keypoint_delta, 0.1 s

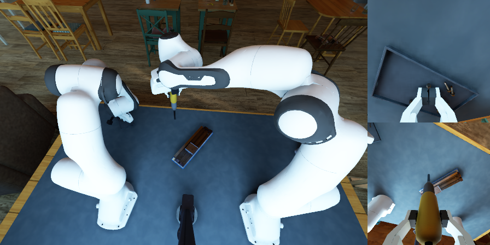R -53 550 575, 0 100 -1, 96 0 29, 34. L -432 889 676, 0 100 0, -85 0 53, 2. Camera 904, 0 81 59, 100 0 0

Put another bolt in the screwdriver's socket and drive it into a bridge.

R493499500533501512467500492 L500500500503500498496500502
